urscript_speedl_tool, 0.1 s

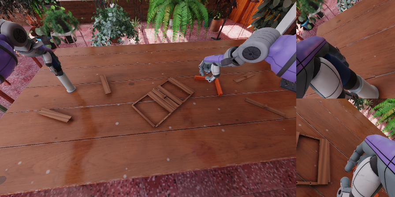R 257 346 412, 0 100 0, -29 0 96, 5, tips 17 33 107, 18 61 108, 7 44 74, -10 40 66. L -439 338 470, 3 100 -3, 36 -4 -93, 52, tips 15 -13 124, 21 -80 125, 4 -80 125, -12 -81 122. Base. Head -5 50. Camera 480, 0 77 64, 100 0 0

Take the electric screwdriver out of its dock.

speedl(in_tool([0.000, 0.000, 0.000, 0.00, 0.00, 0.00]), a=5) # right
rq_move(243) # right
set_thumb([0.000, 0.000, 0.000]) # right
set_index([0.000, 0.000, 0.000]) # right
set_middle([0.000, 0.000, 0.000]) # right
set_ring([0.000, 0.000, 0.000]) # right
speedl(in_tool([0.003, -0.001, 0.020, 0.00, 0.00, 0.00]), a=5) # left
rq_move(117) # left
set_thumb([0.000, 0.000, 0.000]) # left
set_index([0.000, 0.000, 0.000]) # left
set_middle([0.000, 0.000, 0.000]) # left
set_ring([0.000, 0.000, 0.000]) # left
set_base([0.000, 0.000, 0.00])
set_head([0.00, 0.00])
